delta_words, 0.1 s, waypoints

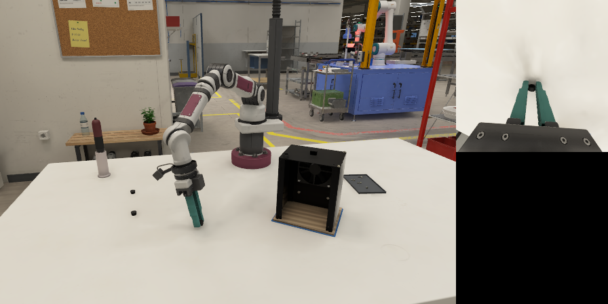R -87 480 761, 20 98 -6, 30 0 95, 15. Camera 497, 0 34 94, 100 1 0

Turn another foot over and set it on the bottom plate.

R right 5 up 18 away 4 close 15
